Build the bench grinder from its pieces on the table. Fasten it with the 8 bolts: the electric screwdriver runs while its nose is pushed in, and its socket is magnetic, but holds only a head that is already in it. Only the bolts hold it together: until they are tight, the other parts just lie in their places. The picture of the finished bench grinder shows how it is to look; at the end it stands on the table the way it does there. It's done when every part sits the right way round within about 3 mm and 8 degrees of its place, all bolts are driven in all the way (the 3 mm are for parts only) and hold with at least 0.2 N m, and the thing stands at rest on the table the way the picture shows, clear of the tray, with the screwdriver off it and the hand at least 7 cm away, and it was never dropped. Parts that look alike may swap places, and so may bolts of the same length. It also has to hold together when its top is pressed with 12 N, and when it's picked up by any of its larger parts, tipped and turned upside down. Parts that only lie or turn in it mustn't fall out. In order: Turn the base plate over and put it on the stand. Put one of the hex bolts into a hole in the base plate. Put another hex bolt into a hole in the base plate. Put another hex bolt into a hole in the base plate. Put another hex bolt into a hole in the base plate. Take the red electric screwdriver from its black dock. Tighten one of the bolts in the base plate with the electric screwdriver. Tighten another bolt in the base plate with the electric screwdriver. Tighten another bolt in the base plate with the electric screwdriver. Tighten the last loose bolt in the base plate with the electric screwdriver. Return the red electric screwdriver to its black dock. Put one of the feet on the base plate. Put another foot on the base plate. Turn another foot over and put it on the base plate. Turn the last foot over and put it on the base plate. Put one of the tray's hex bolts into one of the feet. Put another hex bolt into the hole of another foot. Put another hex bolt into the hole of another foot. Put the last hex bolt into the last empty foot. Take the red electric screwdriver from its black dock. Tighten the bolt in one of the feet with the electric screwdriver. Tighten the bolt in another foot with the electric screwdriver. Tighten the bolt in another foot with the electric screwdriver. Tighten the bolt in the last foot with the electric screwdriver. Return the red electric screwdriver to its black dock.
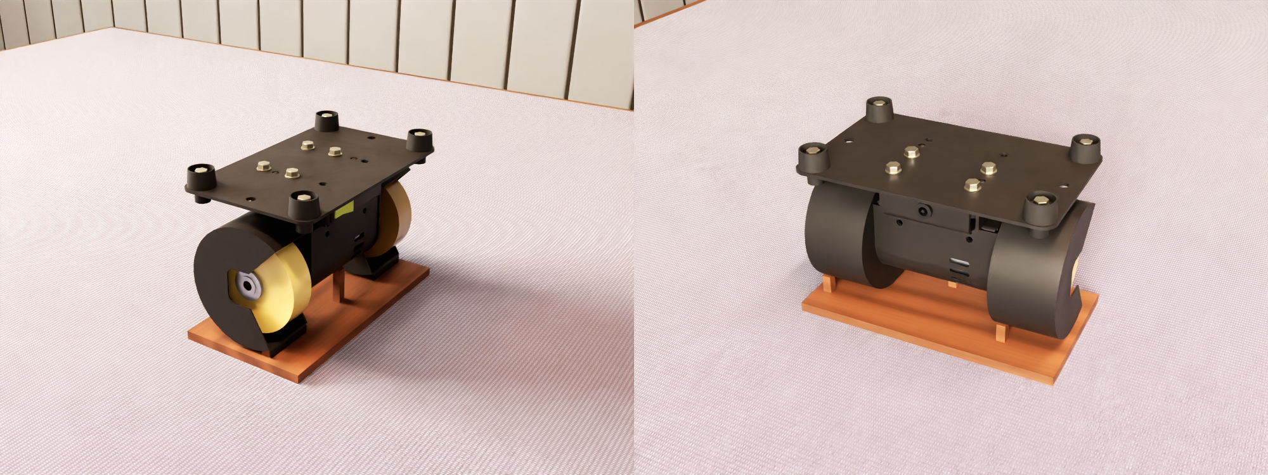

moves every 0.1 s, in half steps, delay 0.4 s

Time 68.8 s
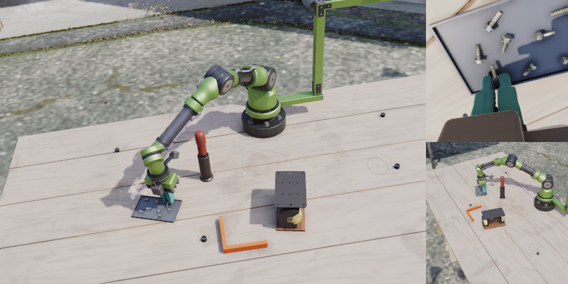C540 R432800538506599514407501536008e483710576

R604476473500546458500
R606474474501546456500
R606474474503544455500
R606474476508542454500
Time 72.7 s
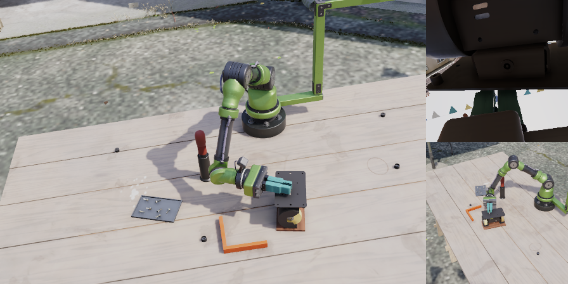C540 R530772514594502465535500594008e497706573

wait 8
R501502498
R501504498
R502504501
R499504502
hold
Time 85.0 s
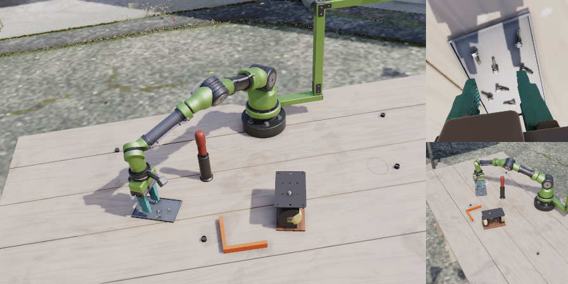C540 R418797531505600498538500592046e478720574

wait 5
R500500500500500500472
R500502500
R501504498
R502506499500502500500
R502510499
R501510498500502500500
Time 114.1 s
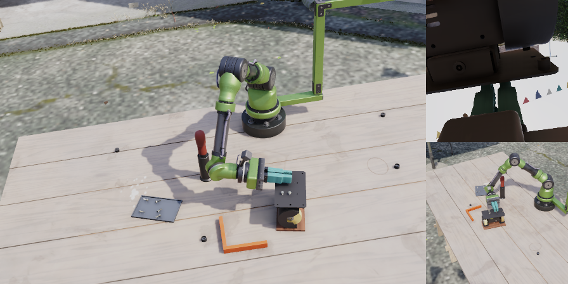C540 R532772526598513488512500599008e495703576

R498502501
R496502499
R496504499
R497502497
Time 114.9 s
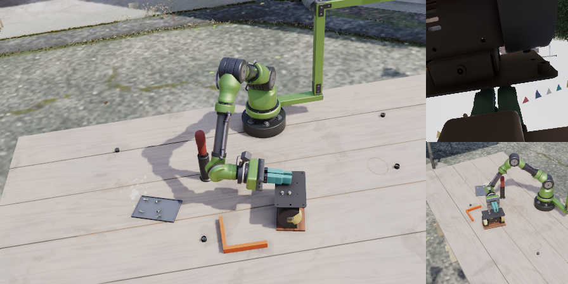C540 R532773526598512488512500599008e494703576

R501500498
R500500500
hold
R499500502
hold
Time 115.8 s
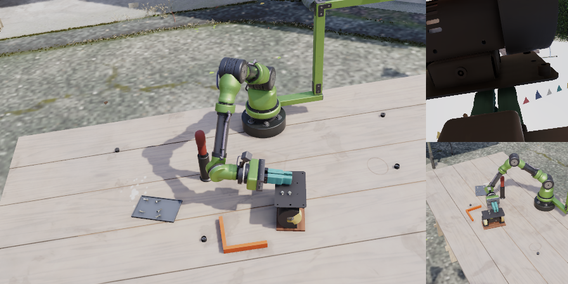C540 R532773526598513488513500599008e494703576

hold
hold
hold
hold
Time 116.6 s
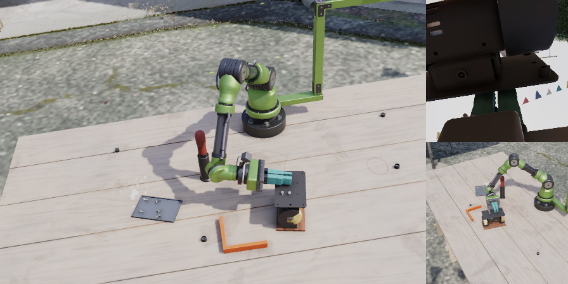C540 R532774526598513488512500599008e494704575

hold
hold
hold
hold
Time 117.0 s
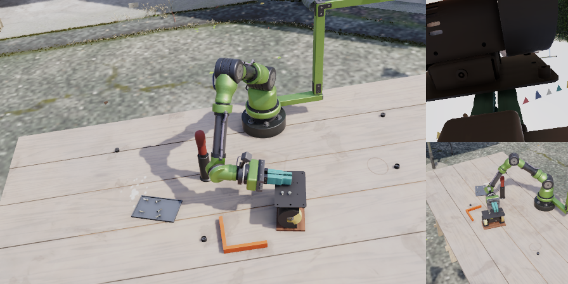C540 R532774526598513488512500599008e491704577

hold
hold
hold
hold
hold
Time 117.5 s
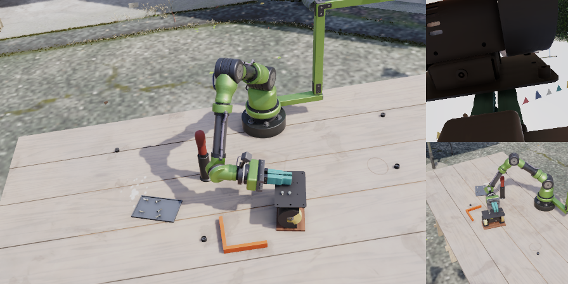C540 R532774526598513488512500599008e491704577

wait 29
R498502499
hold
R500504500500500500514
R500502500500500500508
hold
hold
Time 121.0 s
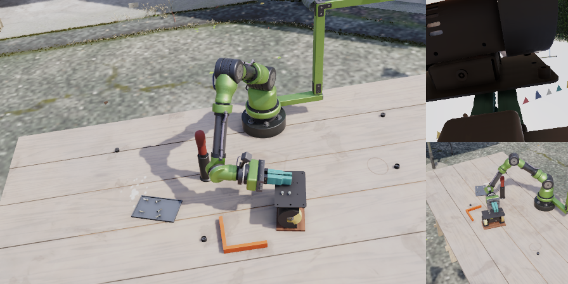C540 R532774526598513488512500599008e491704577

R500498500
R500488500
R500470500
R496448499501500502500
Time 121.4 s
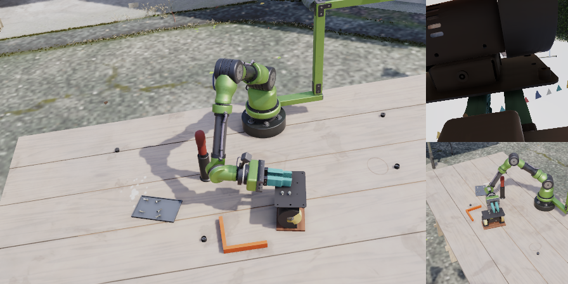C540 R532774526598513488512500599016e491704576

R481446500502502507500
R457470504504502514500
R433498507508502521500
R414518509512502529500
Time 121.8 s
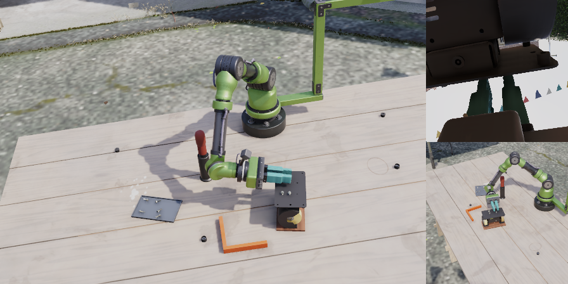C540 R532769526598513488512500599016e492702578

R402526512515504534530
R397530515514504536500
R395528514512504535500
R394526511512506535500
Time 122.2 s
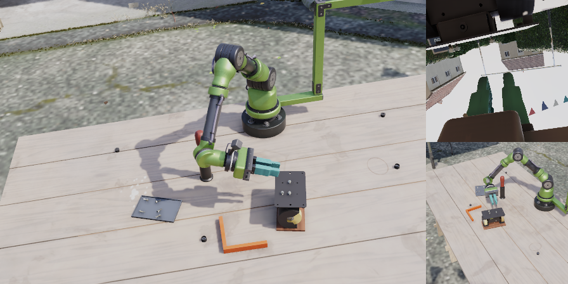C540 R521765527596526487514497599016e493696583

R396526512512506535500
R396526512512506535500
R396524510512508535500
R396524510510510535500
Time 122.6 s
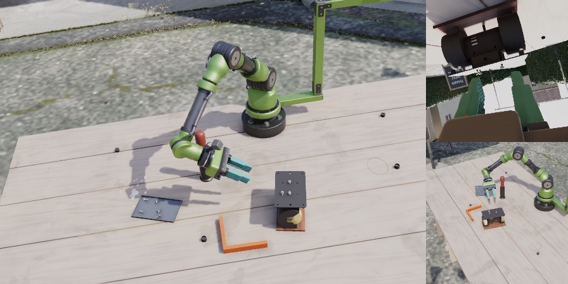C540 R498771530585552488519491598042e490695585

R396524510510510536500
R396524512510508536500
R394526511510508536500
R391526513508510536500
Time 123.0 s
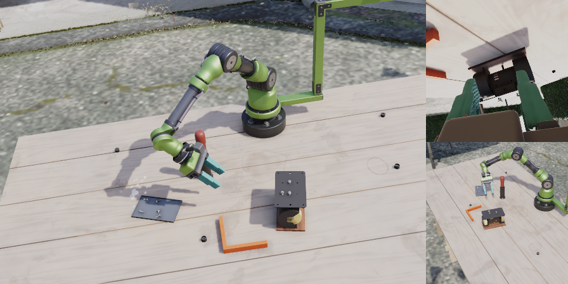C540 R474776533568573490528487595046e487697585

R391526513508510536500
R390524510508512536500
R391522506506512535500
R396522506504510535500
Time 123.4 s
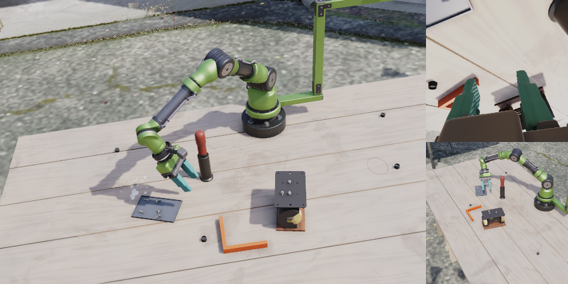C540 R451782536545589493538489592046e484701583

R410528508505508531500
R435540507503506524500
R461544505500504515500
R485538502
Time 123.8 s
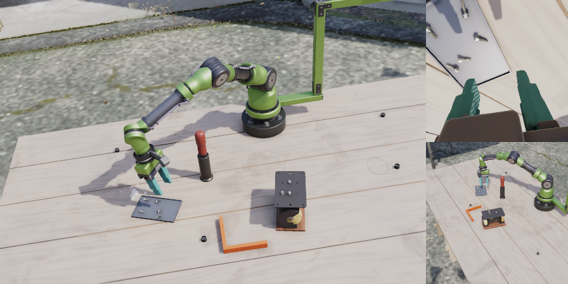C540 R427787539519598496548495588046e480707581

R498526501
hold
hold
R502500499
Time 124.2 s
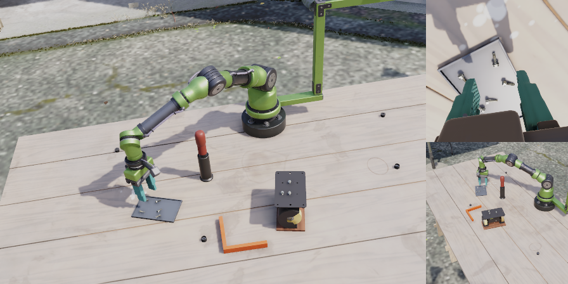C540 R414795541505600497552500586046e476713579

hold
hold
hold
hold
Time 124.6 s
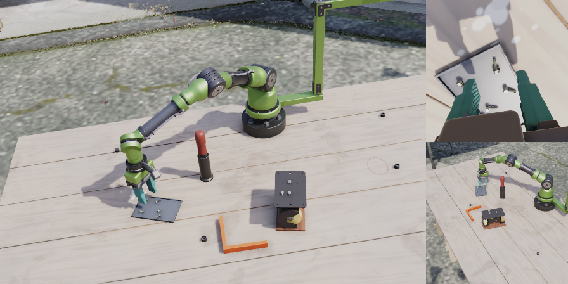C540 R414797541505600497552500586046e476714578

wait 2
R500500500500500500472
R500504500
R502508501502502501500
R502510499502504501500
R502510499
R502508499
hold
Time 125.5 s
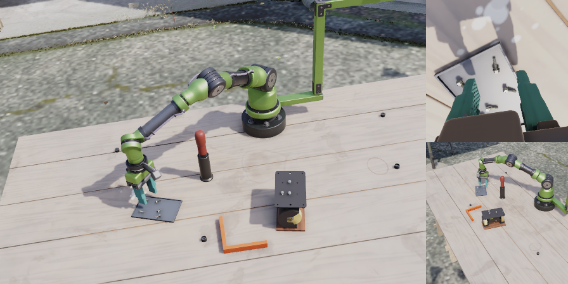C540 R415798540505600497552500586046e476714578

R501502498
R500506500
R500508500
R499510502
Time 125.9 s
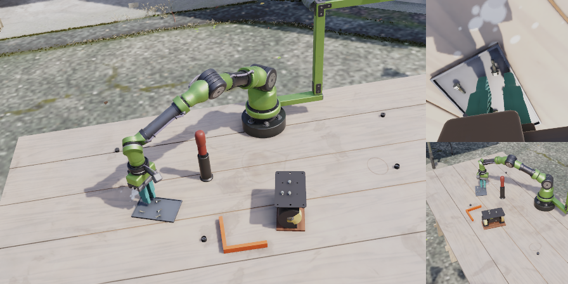C540 R415800540504600498553500585018e477715577

R499508502
R500508500
R500506500
R500504500
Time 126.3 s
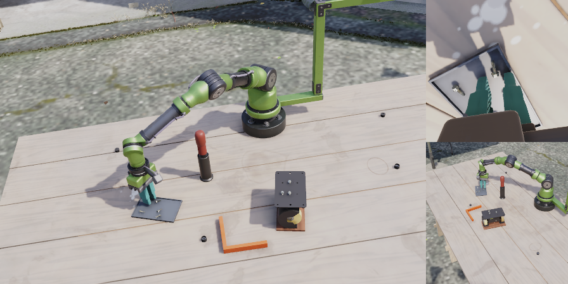C540 R415801540504600498553500585018e476716577

R500504500500500500482
hold
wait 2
R501500498
hold
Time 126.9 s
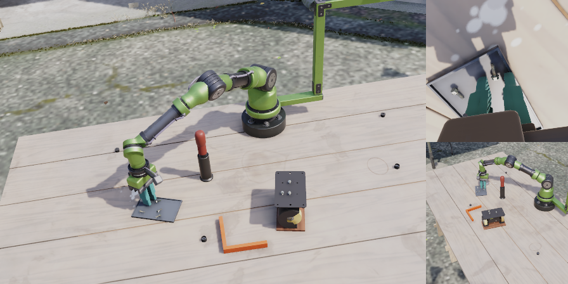C540 R415802540504600498553500585018e476716577

hold
hold
hold
hold
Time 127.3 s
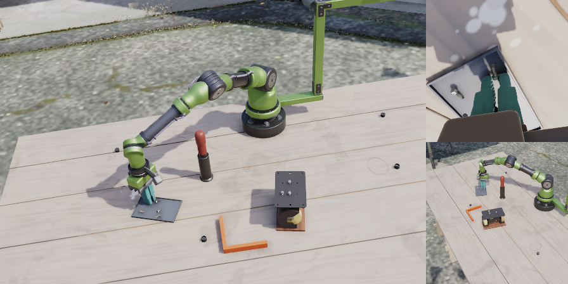C540 R415802541504600498553500585008e476716577

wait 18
R500498500
R500486500
R500470500
R511452497500498494500
R530440497500498487500
R558450495496494480500
R586470491494492471500
R602478489494490465500
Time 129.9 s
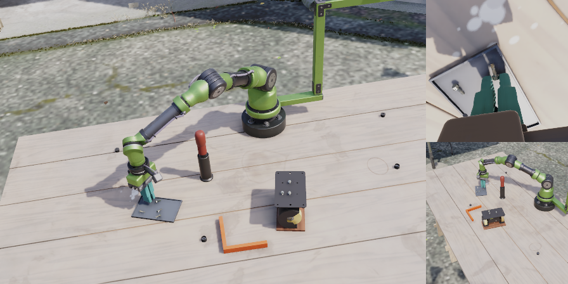C540 R415799541504600498553500585008e477714578

R606478489493488462500
R607478487491490462500
R609476485489490461500
R609476485489490461500
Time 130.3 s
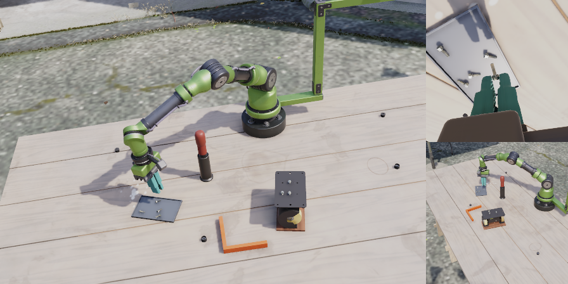C540 R427789539519598495549495587008e480708580

R609476487489490461500
R608474489489492461500
R607474491488492463500
R607472491486492462500
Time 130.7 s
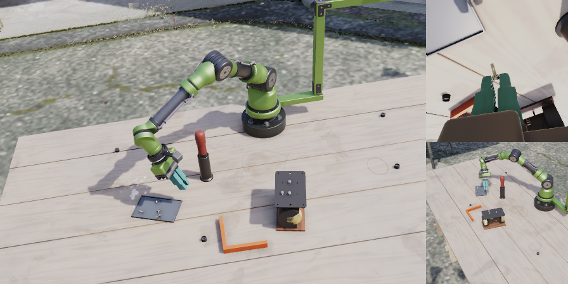C540 R451783536545589491540489591008e483702583

R607472491486492462500
R605474490486494462500
R605474490485494462500
R604472490485494462500
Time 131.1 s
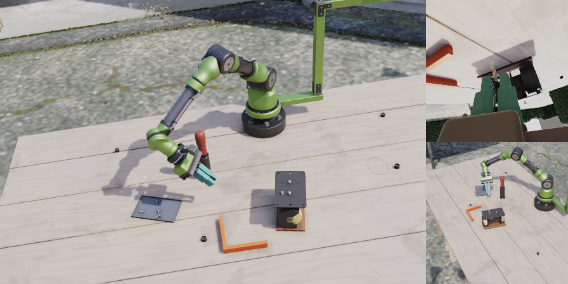C540 R474778533569572487530488595008e485698585

R600470489486496464500
R598474488486496464500
R591478488485496466500
R570496490489498476500
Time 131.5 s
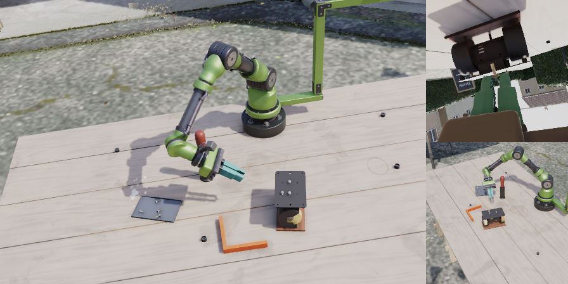C540 R498772531586548484522492597008e487696586

R545516495492500485500
R521524498497500491500
R506522500
R501512498
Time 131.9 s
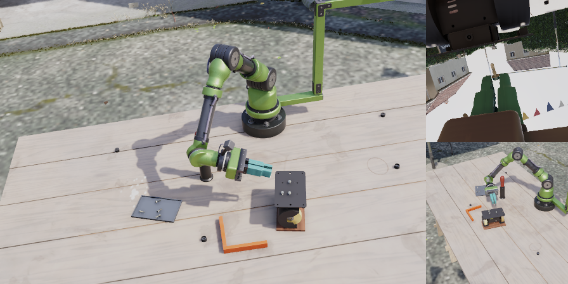C540 R519766528596521483517498598008e489697584

hold
hold
hold
hold
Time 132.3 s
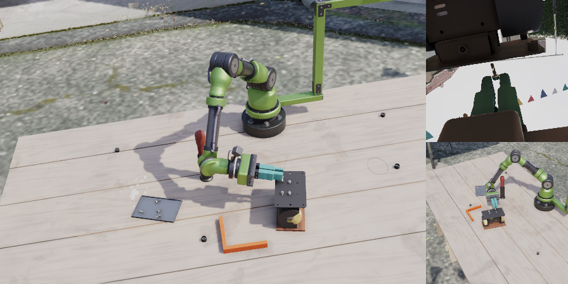C540 R526769527598513483517500599008e488701581

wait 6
R500502500
R502504501
R502506501
R500506500
R500506500
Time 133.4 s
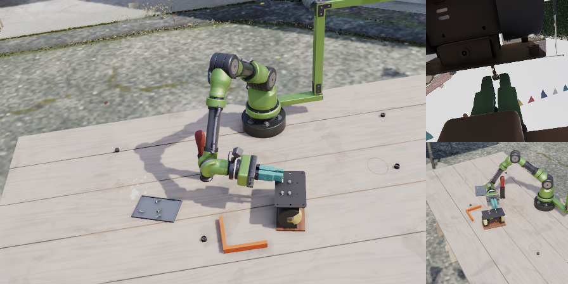C540 R526770527598513483517500599008e488701580

R500506500
R500500500
hold
hold
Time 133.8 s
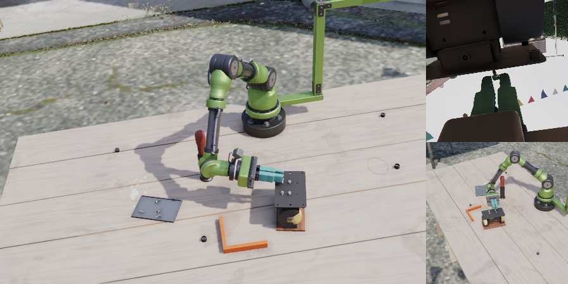C540 R526772527598513483517500599008e488702580

hold
hold
hold
hold
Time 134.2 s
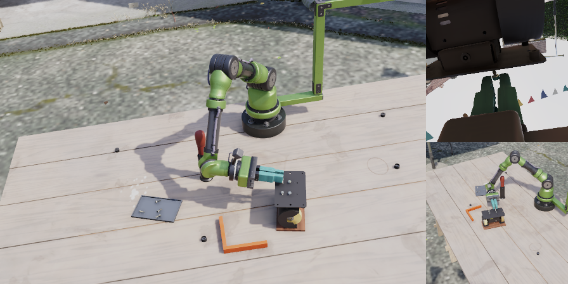C540 R526772527598513483517500599008e488702580

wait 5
R500502500
hold
R502504501
R501502502
R499502502
hold
R498500499
R496502499
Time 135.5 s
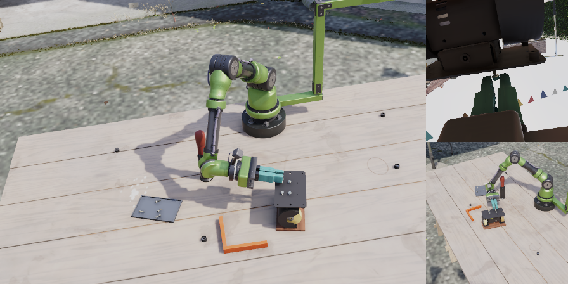C540 R526772527598513483517500599008e488702580

hold
hold
R499502498
hold
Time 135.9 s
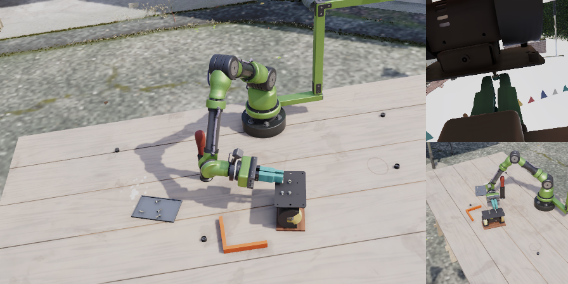C540 R526772527598513483517500599008e488702580

R499502498
R501502496
hold
R502500499
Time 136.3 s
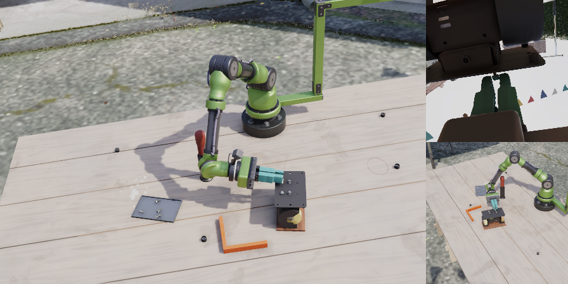C540 R526772527598513483517500599008e487703580

hold
R502500501
R501500502
R501502502
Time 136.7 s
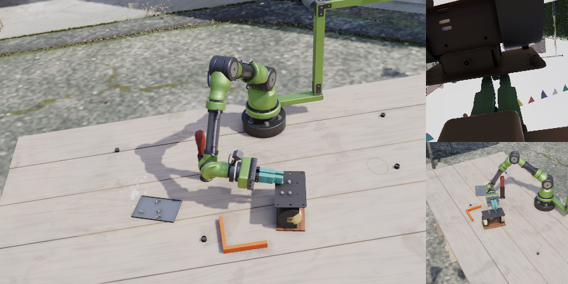C540 R526773527598513484517499599008e487703579

R499502502
R498502501
R498502499
hold
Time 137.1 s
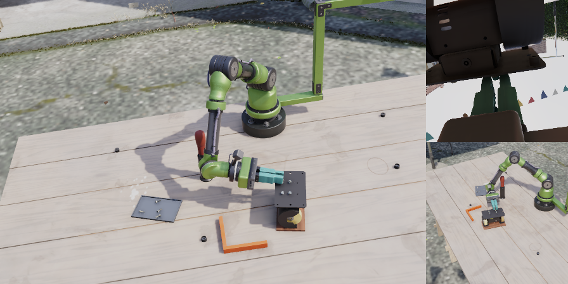C540 R526773527598513483517500599008e487703579

R501502498
hold
R500500500
hold
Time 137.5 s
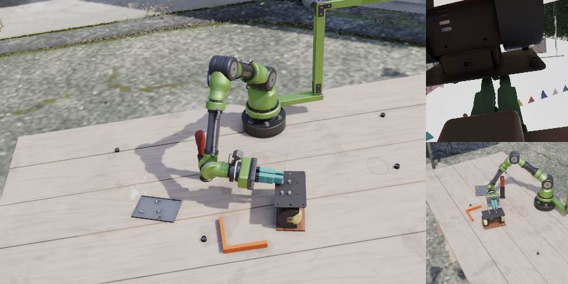C540 R526773527598513483517500599008e487703579

Re492500506
hold
hold
hold
